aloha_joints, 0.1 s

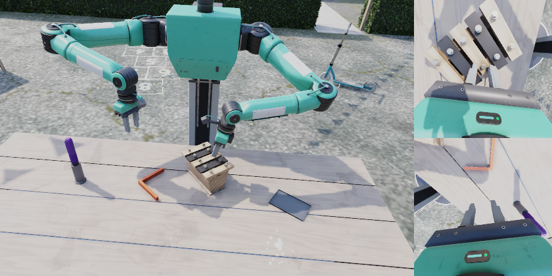R joints 96 56 -105 122 -93 79 5, 483 -250 1011, 0 0 -100, 87 -50 0, 37. L joints 67 41 -89 116 -107 71 158, 470 91 903, -2 -26 -97, -99 12 -1, 26. Torso joints 709. Base. Camera 1412 95 1659, -81 -4 -59, -7 100 4
[1.164, 0.715, -1.548, 2.018, -1.868, 1.234, 2.750, 0.23, 1.679, 0.980, -1.841, 2.122, -1.615, 1.386, 0.087, 0.34, 0.709, 0.000, 0.000, 0.000]

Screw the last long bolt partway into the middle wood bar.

[1.208, 0.634, -1.591, 2.008, -1.915, 1.371, 2.840, 0.23, 1.679, 0.980, -1.841, 2.122, -1.615, 1.385, 0.086, 0.34, 0.709, 0.000, 0.000, 0.000]
